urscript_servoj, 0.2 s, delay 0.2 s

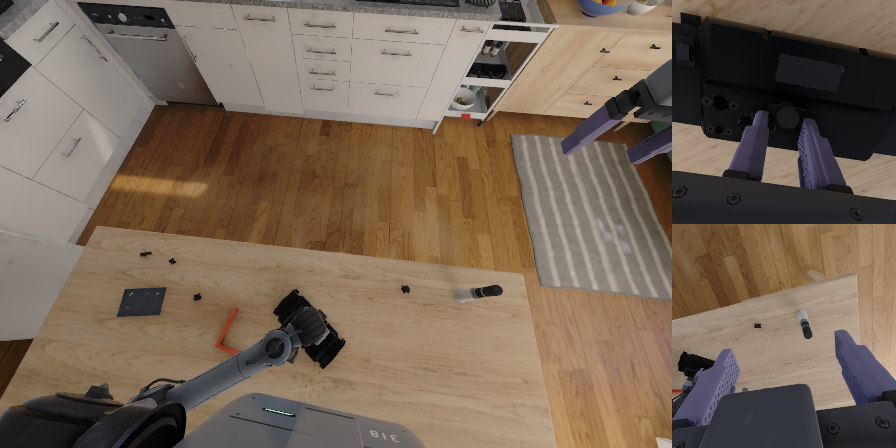R joints 144 29 -147 74 -84 49 114, 540 -377 573, 0 0 -100, 0 -100 0, 94. L joints -19 23 -49 122 5 -94 14, 175 74 64, -3 2 -100, 56 83 0, 30. Torso joints 676. Base. Head 10 68. Camera 216 10 864, 37 7 -93, 18 -98 0
servoj([2.5095, 0.5072, -2.5601, 1.2864, -1.4634, 0.8555, 1.9835]) # right
rq_move(0) # right
servoj([-0.3295, 0.3942, -0.8530, 2.1253, 0.0879, -1.6473, 0.2431]) # left
rq_move(172) # left
set_torso([0.676])
set_base([0.000, 0.000, 0.0000])
set_head([0.1762, 1.1855])

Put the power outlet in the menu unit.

servoj([2.5096, 0.5068, -2.5607, 1.2859, -1.4638, 0.8558, 1.9827]) # right
servoj([-0.3325, 0.3791, -0.8431, 2.1166, 0.0870, -1.6514, 0.2306]) # left
rq_move(254) # left
set_base([0.000, 0.000, -0.0002])
set_head([0.1792, 1.1857])
